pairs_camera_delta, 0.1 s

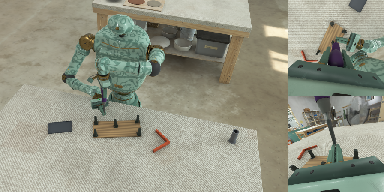R -253 109 1874, 39 65 -65, -92 20 -34, 2. L -239 -13 1759, -7 76 64, -38 -62 69, 35. Base. Camera 1441, 7 -76 -65

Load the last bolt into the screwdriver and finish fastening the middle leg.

R: position x=+0 y=-2 z=-1 rotation rx=+2.2 ry=-0.3 rz=+0.6 grip=-1 | L: position x=+0 y=+1 z=+0 rotation rx=+0.2 ry=-1.1 rz=-0.3 grip=-10 | base forward=+0 left=+0 turn_left=+0.0
